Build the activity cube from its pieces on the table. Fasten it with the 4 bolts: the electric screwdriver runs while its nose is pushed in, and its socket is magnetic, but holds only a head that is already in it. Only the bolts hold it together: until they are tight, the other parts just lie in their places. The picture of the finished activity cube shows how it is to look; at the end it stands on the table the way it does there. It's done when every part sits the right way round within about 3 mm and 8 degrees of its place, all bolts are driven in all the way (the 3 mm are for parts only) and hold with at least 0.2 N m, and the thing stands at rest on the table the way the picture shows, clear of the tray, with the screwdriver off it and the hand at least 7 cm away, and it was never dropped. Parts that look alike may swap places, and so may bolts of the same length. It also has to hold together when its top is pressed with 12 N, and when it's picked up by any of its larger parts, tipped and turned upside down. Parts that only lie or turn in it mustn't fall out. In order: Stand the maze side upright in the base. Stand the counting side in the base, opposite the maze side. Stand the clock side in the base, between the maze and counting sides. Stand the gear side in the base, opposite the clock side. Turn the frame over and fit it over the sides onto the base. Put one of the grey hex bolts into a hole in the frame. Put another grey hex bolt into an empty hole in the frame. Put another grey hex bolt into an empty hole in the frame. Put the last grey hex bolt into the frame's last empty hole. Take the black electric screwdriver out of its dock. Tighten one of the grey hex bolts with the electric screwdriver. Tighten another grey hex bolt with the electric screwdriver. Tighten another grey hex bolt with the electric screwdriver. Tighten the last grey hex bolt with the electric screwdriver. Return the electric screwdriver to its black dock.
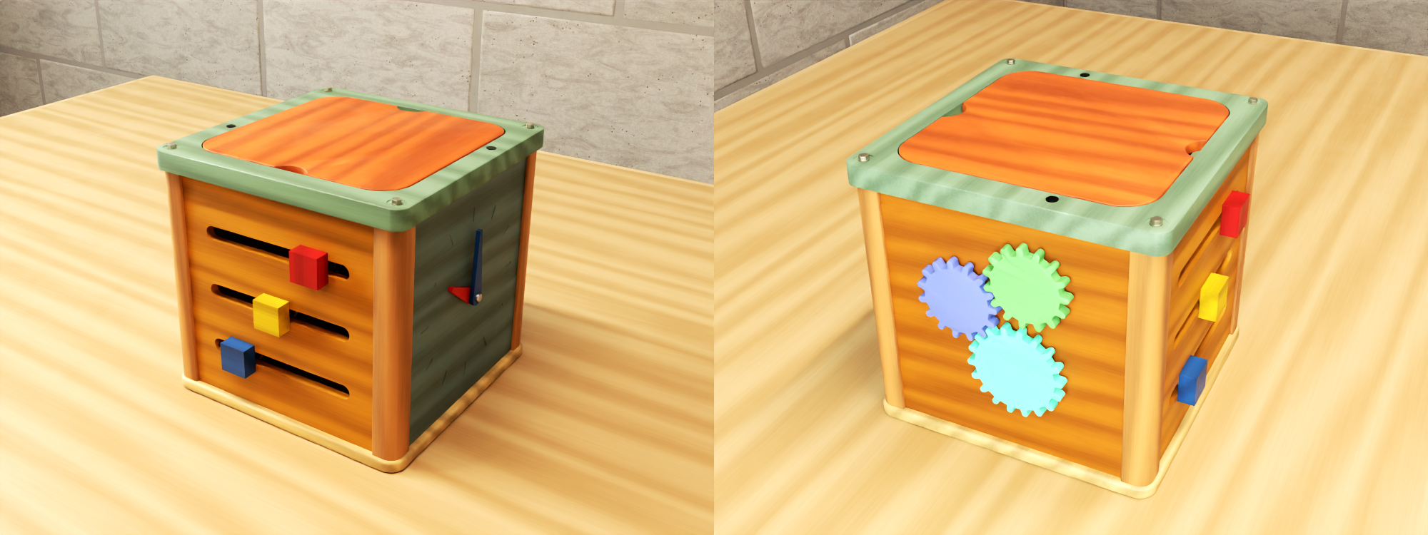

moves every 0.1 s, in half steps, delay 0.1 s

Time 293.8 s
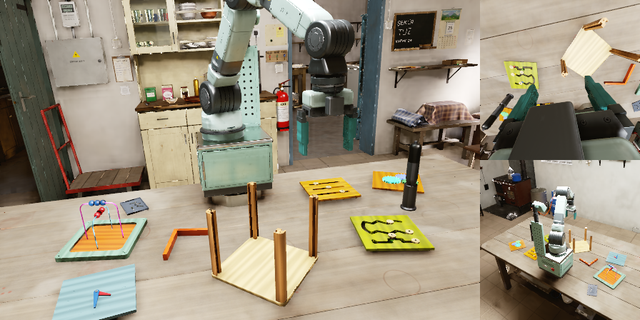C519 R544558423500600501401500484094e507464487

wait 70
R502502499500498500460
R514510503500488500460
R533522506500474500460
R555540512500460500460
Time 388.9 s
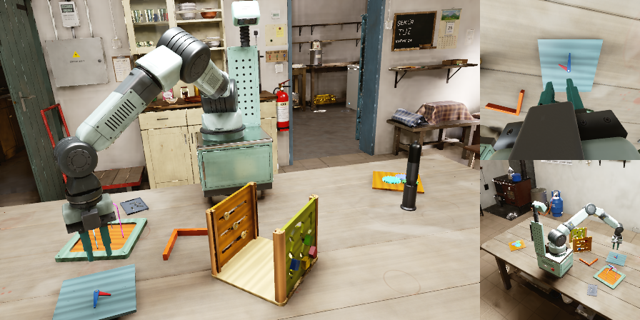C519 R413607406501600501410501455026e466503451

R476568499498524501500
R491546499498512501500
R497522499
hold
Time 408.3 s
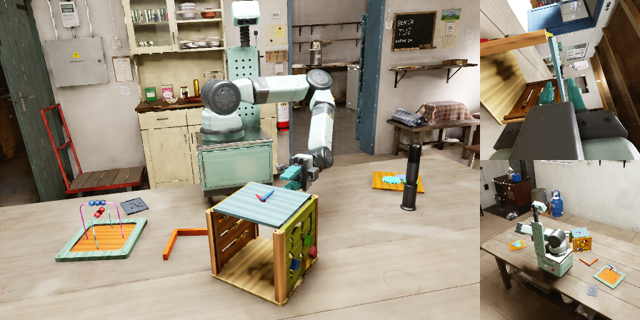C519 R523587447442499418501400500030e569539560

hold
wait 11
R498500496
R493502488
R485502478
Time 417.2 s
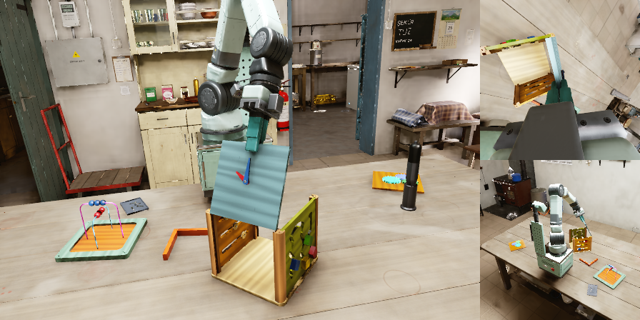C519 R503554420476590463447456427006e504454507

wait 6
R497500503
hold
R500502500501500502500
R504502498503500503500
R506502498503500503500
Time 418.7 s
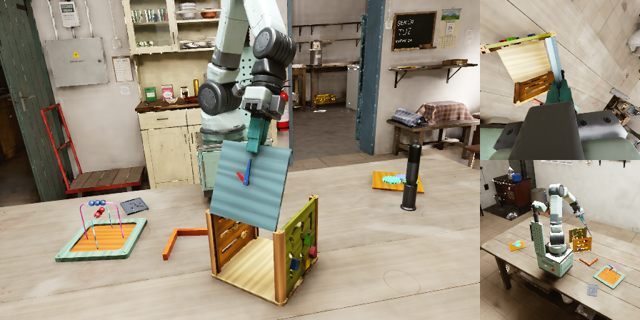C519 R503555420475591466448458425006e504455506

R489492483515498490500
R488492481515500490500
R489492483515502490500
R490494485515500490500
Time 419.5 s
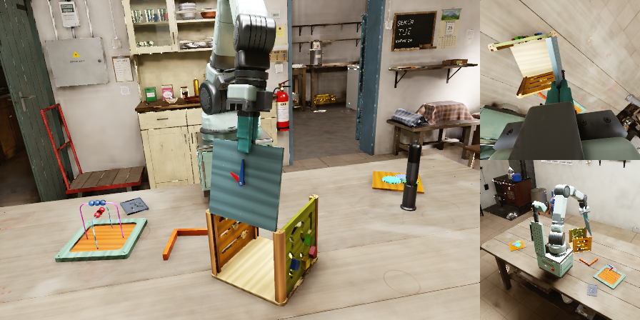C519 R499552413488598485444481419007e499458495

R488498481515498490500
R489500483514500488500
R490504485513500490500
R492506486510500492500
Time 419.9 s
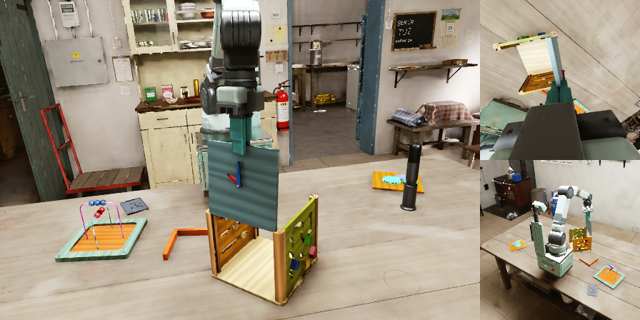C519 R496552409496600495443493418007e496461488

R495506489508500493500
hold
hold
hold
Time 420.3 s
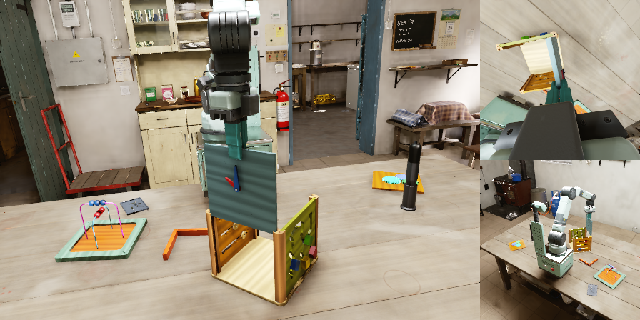C519 R495553407499600501443500418007e495464483

R500500500
hold
hold
hold
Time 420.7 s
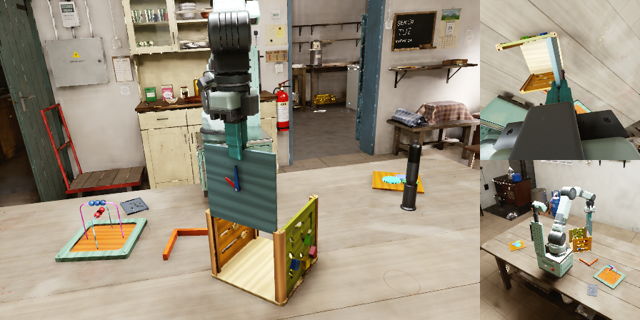C519 R495553407500600500443500418007e495464483

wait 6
R500504500
R499518498
R497534499502500499500
R497548499
R497556499
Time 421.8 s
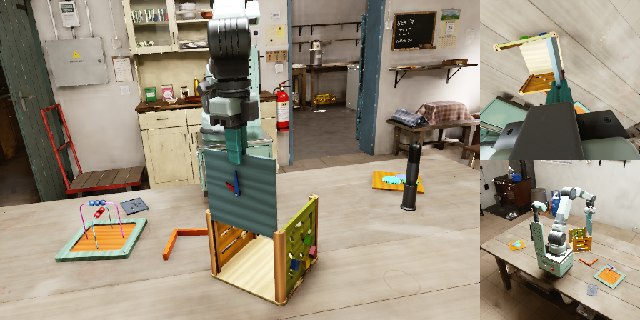C519 R495556407500600501443501418007e495465481

R499568498
R502572499
R502574499
R502572499
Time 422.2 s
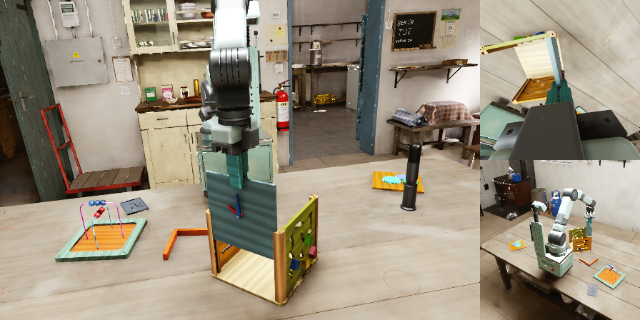C519 R495570406500600501443501418006e496469476

R502572499
R501570497
R500564500
R500552500e506526478
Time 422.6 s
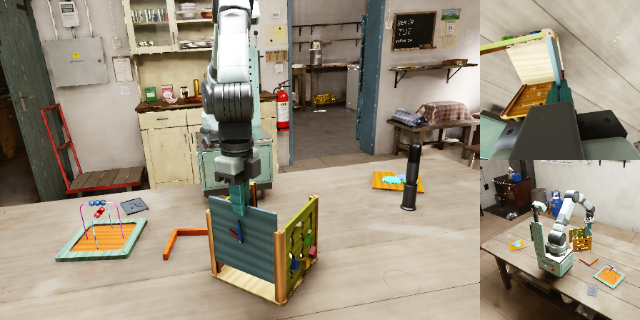C519 R494585406500600501443501418006e497475470

R500536500
R500522500
hold
hold
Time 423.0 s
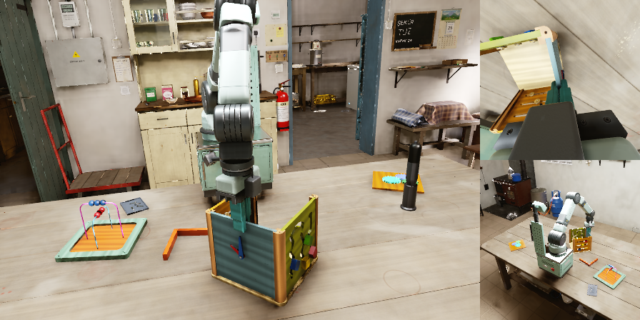C519 R494594406500600501443501418006e497479466

hold
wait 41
R500502500500500500518
hold
hold
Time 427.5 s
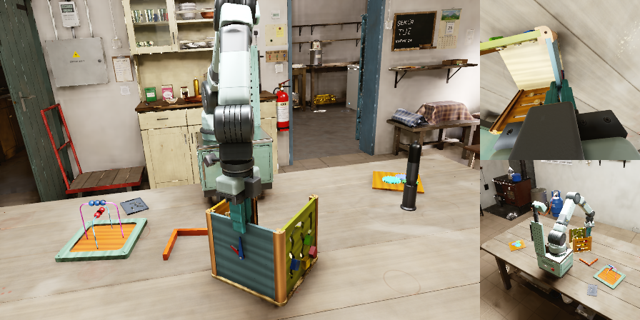C519 R494594406500600501443501418017e497479466

hold
R500494500
R500482500
R502466499500498500500
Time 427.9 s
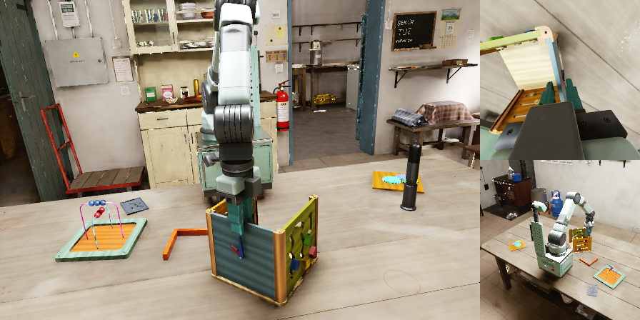C519 R494593406500600501443501418024e497479466

R504450500
R509434501500498500540
R520418501502498499540
R534406499502496499540
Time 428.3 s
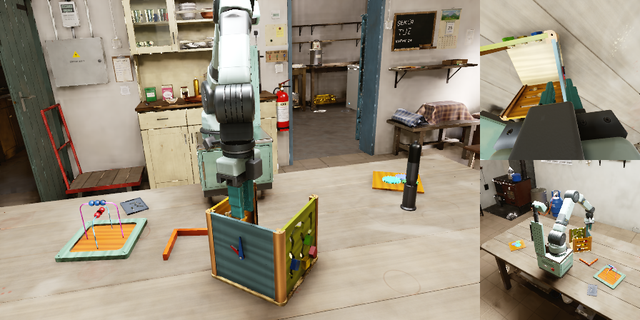C519 R496582406500600501444501417024e497475470

R545404499500494500540
R553408502500494500538
R564416502500494500500
R571428506500494500500
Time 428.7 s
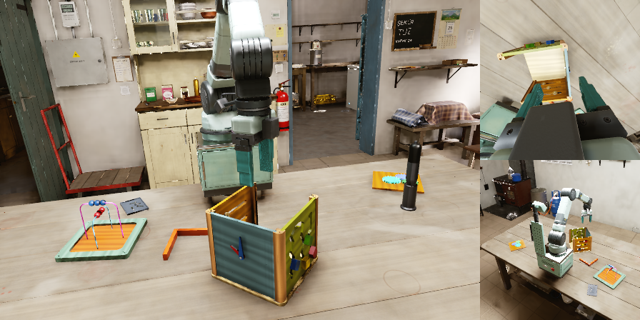C519 R506562407500600501447501415080e499468479

R582432510500492500500
R588436514500492500500e533494523
R594442518502492499500
R594448520502492499500
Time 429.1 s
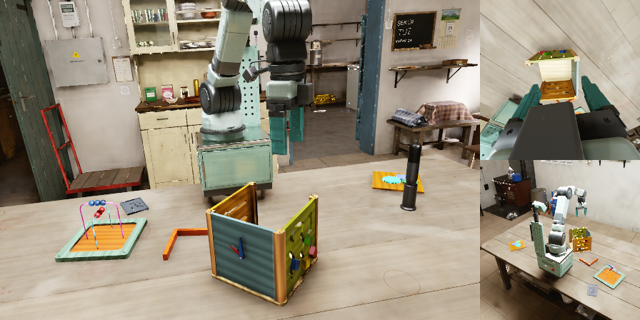C519 R523548409500600501452501412082e504465484

R598456523500492500500
R597466527500492500500
R600472533500492500500
R599476537500494500500
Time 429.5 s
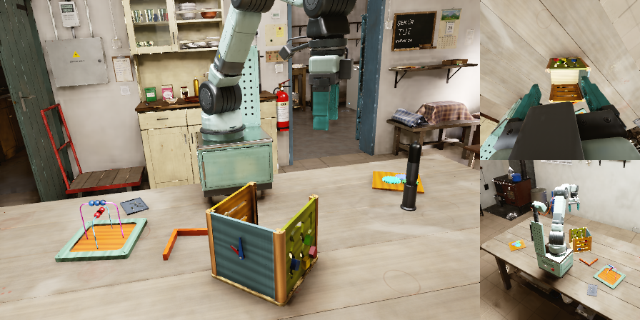C519 R543539414500600501457501410082e510466487

R599480542500494500500
R599484546500492500500
R591490547500492500500
R590494552500492500500
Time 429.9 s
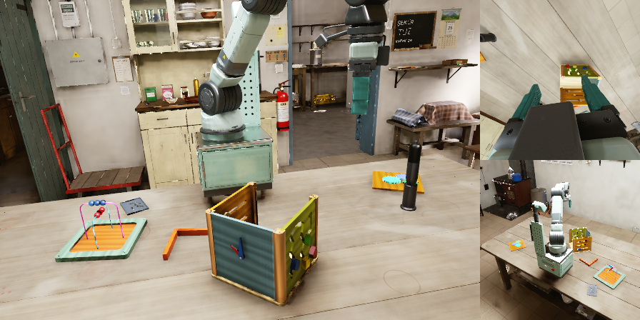C519 R564535423499600501462500408082e518467490

R589498554502492499500
R592500562502492499500
R589504565500494500500
R590508572500494500500
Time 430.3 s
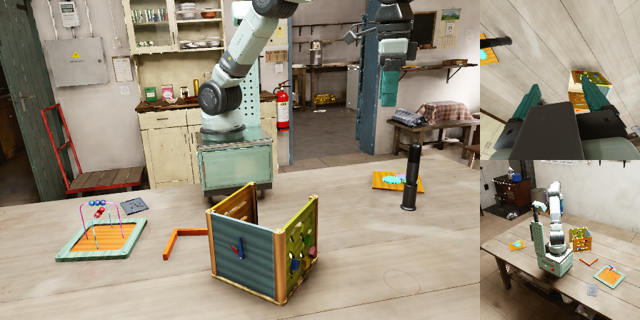C519 R582535435499600501467501406082e526470493

R585512571500492500500e543516530
R580516573500492500500
R574518576499492498500
R568522578499494498500
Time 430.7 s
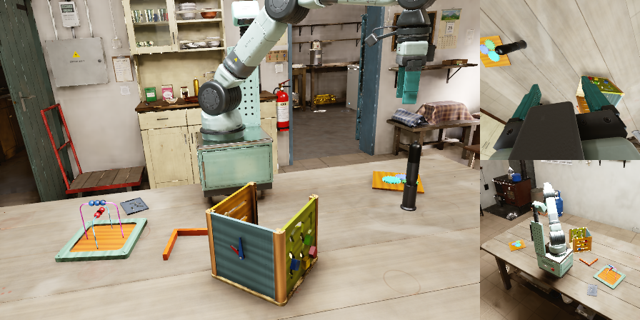C519 R599537450499600501471500404082e535473499

R565524579500494500500
R562526583500494500500
R557532583500492500500
R555538588502492499500
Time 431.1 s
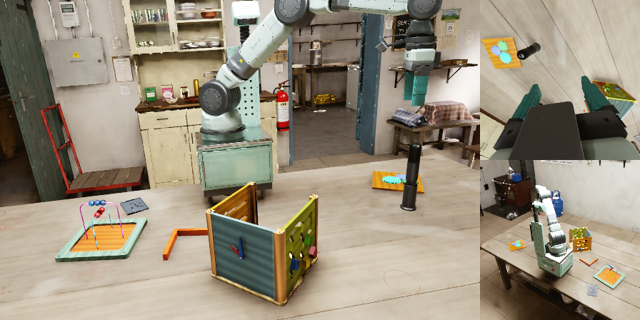C519 R612542467499600500476500403082e541476505

R554542590502494499500
R550544590500494500500
R542548589500494500500
R539552590500494500500
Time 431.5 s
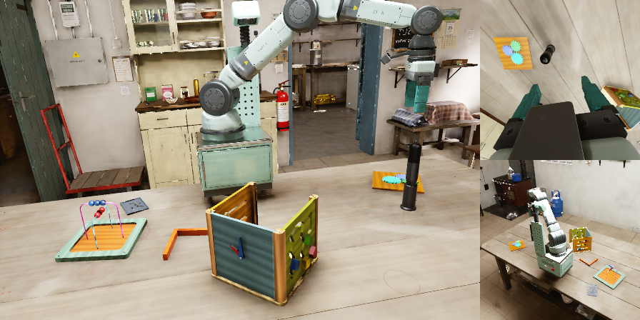C519 R623551485499600501481500402082e547480512

R537556586500494500500
R535560585500492500500
R532568584
R527570582499494498500
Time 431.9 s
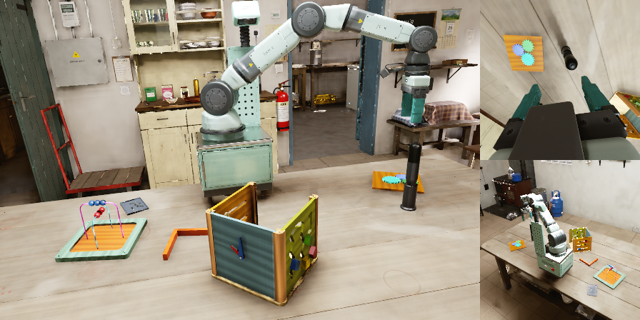C519 R630563503498600500485500401082e553484520

R522572580499494498500
R518574577502494499500e525534540
R518578570502494499500
R516582567500494500500
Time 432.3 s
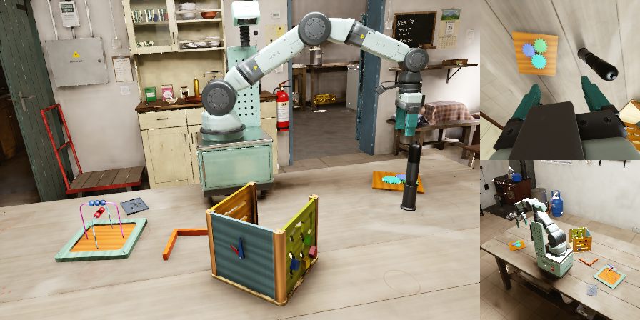C519 R635579520499600501489501401082e559491528

R511582560500494500500
R509588559
R506594552500496500500
R505598545500496500500
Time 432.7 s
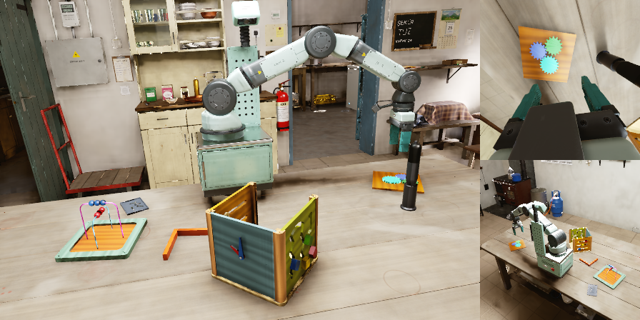C519 R637597532498600500493500400082e564501534

R504598535499496498500
R502592527499496498500
R502576514
R502548504
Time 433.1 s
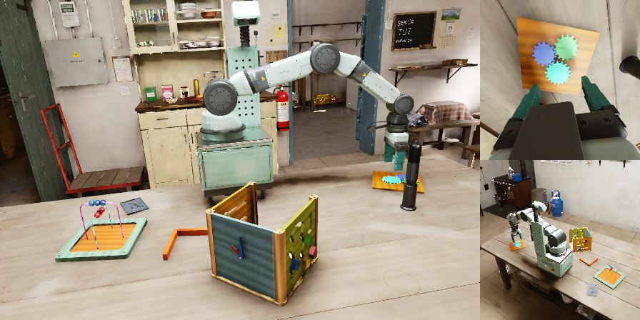C519 R638617539499600500496500400082e569514538

R500522500
hold
R500500500
hold
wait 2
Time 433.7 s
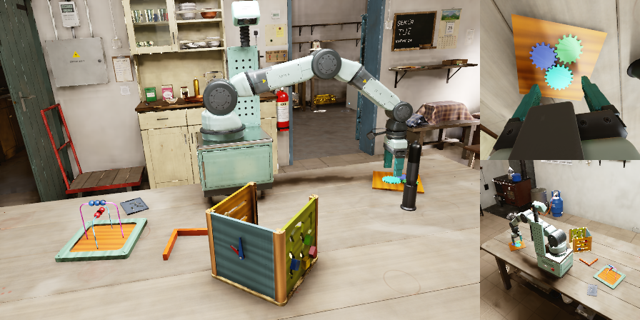C519 R638621539499600500496500400082e570518539

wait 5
R500502500
R501514502
R501528502502500499500
R499536503
R501534502
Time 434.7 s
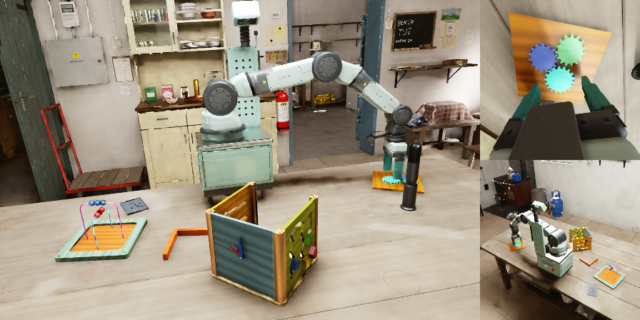C519 R638625540499600501496501400082e570520539

R501528502
R503518501
R502508499
hold
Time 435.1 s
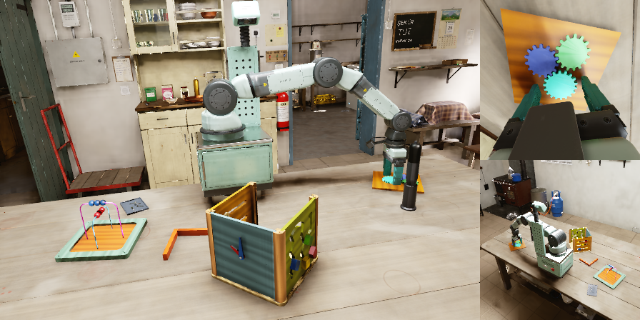C519 R638630540499600501496501400082e571525538

hold
R500500500499500498460
R500500500499500498460
R500500500500500500460
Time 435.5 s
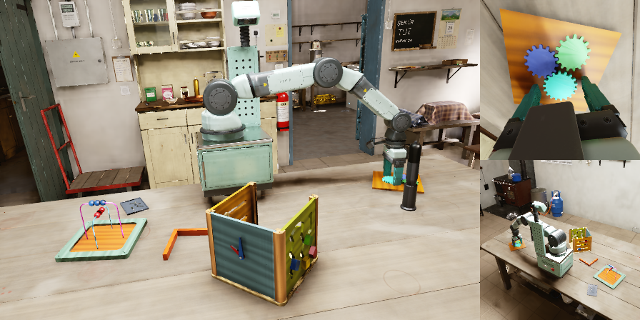C519 R638630540500600501496501400082e571525538

R500500500
R500500500500500500460
R500500500500500500490
R500500500500500500490
R500500500500500500490
hold
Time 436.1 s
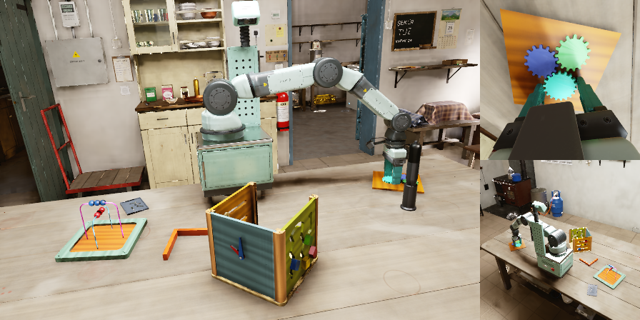C519 R638630540500600500496500400066e571525539

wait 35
R500484500
R499462503
R501438502
R500426500
R501412497500498500500
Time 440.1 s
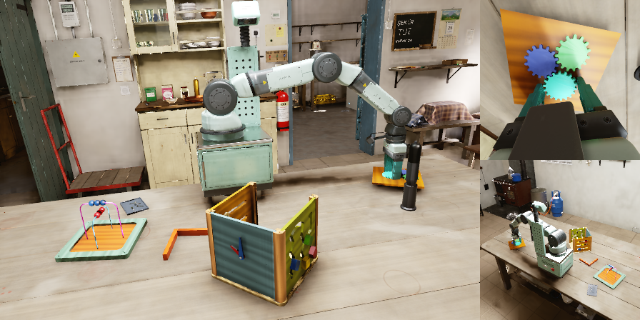C519 R638623540500600500496500400066e570519539

R500404496500496500500
R501396487500494500500
R499394477501494502500
R495390467501492502500
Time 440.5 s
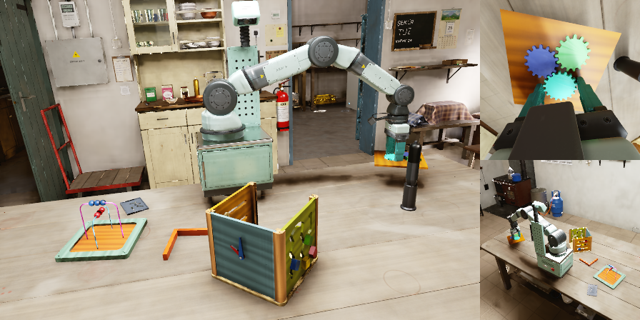C519 R638604539500600500498500400066e566506538

R489392461500490500500e470438484
R487396451500488500500
R486402445500488500500
R486410439498488501500
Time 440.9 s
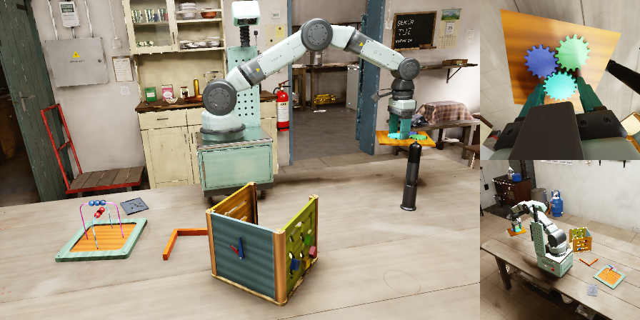C519 R636582531500600501506501400066e560493533

R485410437500486500500
R482416434500486500500
R479420427500486500500
R475426424500486500500
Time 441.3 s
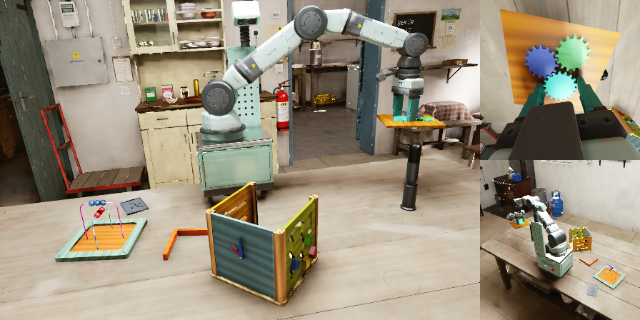C519 R633563518499600501515501401066e554485526

R471432419500486500500
R468436420498484501500
R462438416498484501500
R457442416500484500500
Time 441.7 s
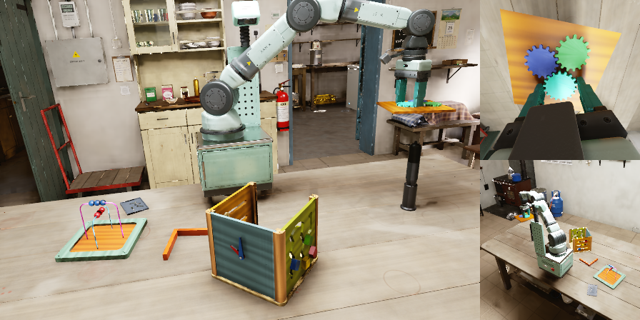C519 R627549501499600500526501403066e548479518

R454446413500484500500
R449450411500484500500
R446456414500484500500
R440458412500482500500
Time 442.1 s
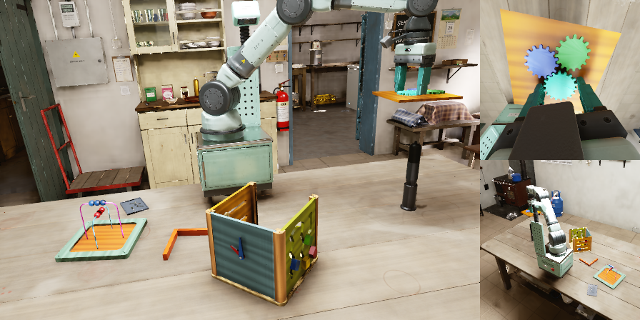C519 R618538484499600500537501407066e541474511

R440464416498482501500
R435468419498484501500
R426474424500482500500
R425478427500482500500
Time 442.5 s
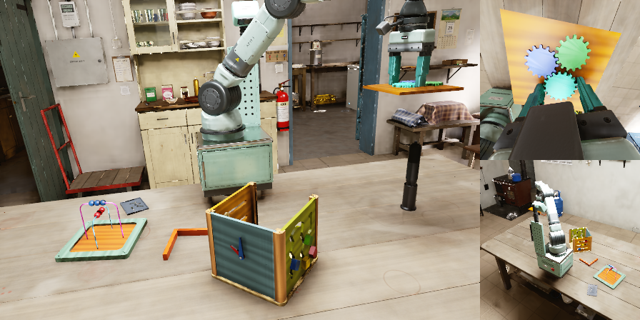C519 R605530466499600500549500413066e533470504

R424478425500482500500e460482482
R421482428500482500500
R416488432500482500500
R409496431498480501500
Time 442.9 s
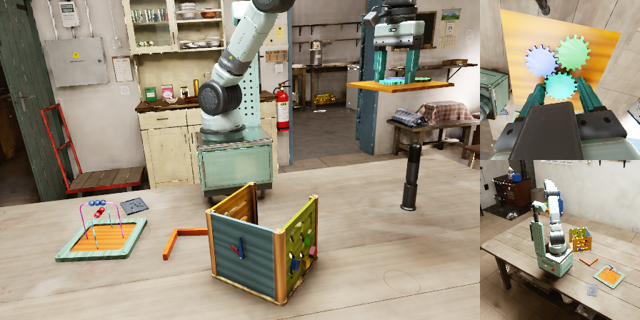C519 R589526451499600500560501420066e524466500

R412502437499480503500
R405506437501480502500
R408508444500482500500
R406514450500482500500
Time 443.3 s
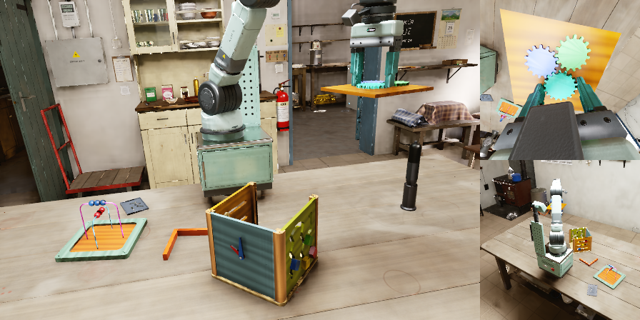C519 R570526437498600500571501429066e514463496

R403522453500480500500
R401530458500478500500
R399536463500480500500
R400542472500480500500
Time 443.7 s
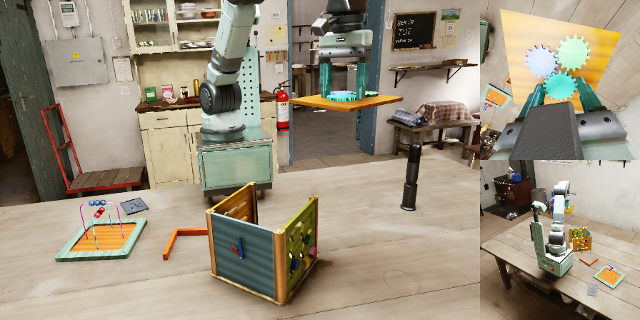C519 R551531427499600500580501441066e505460494

R401548475500480500500
R408556481501480502500
R410564485501480502500e477500492
R420572489500482500500
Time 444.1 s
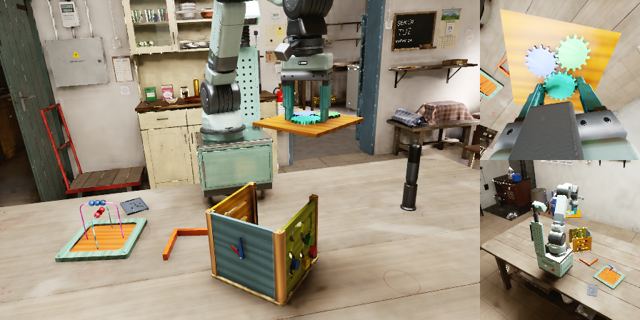C519 R530541422499600500588501453066e497459492

R423580490500482500500
R433586495500482500500
R443588497500484500500
R459588499498486501500
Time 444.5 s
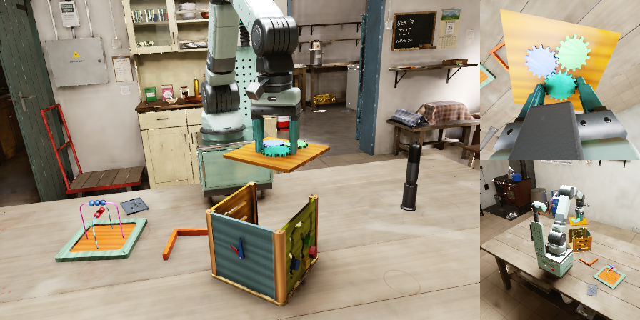C519 R514558420499600501594501466066e493460488

R468594502500488500500
R482580503500492500500
R490560502500496500500
R497530499
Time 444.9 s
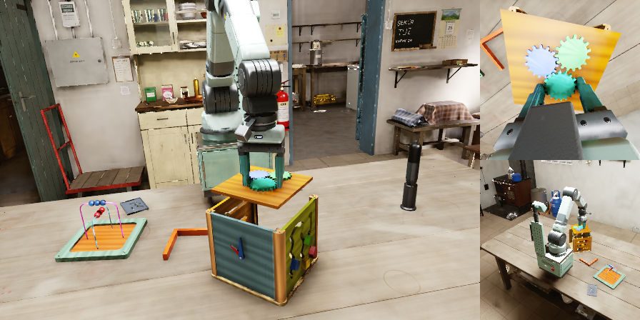C519 R507576420499600500596501474066e491465480

R500512500
hold
hold
hold
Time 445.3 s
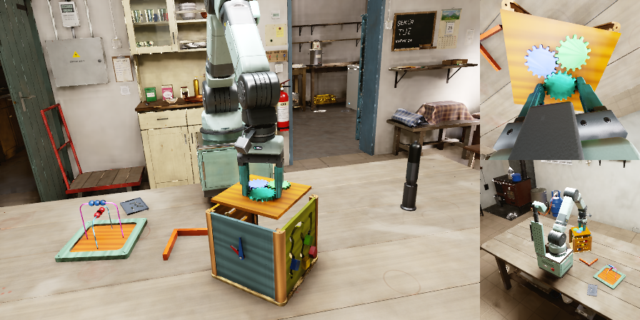C519 R507580420499600500597501474066e492467478

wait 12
R500502500
R501514502
R501526502
R503528501
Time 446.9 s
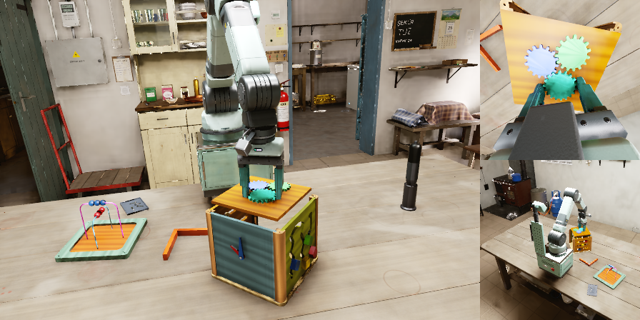C519 R507582420499600500597501474066e492467478

R503520501
R501510502
R500502500
hold
